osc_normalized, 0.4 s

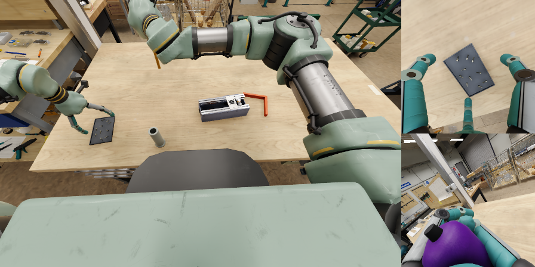R 647 180 395, 87 50 4, 26 -38 -89, 12, tips 0 3 135, -13 -8 58, 20 -14 86. L 470 452 77, 16 -5 -99, 12 -99 7, 131, tips 0 73 147, 64 -37 147, -64 -37 147. Base. Camera 92 0 561, 49 -3 -87, -5 -100 0

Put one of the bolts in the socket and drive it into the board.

[0.000, 0.000, 0.000, 0.000, 0.000, 0.000, 1.00, 0.000, 0.000, 0.000, 0.003, 0.000, 0.006, 0.000, 0.000, 0.000, -0.046, -0.022, -0.075, 0.113, 0.033, -0.731, -0.45, 0.000, -0.041, 0.002, -0.071, 0.043, 0.002, 0.071, 0.043, 0.002, 0.000, 0.000, 0.000]
